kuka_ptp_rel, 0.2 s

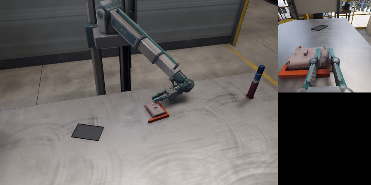R joints -36 64 135 134 -72 -109 -58, 624 157 54, 17 -98 -13, -98 -17 -3, 16. Torso joints 670. Base. Camera 1572 -205 888, -76 21 -62, 26 97 1

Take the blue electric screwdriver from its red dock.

PTP_REL {A1 -0.05, A2 0.10, A3 0.1, A4 0.1, A5 0.00, A6 -0.07, A7 -0.09}
GRIP(21.3)
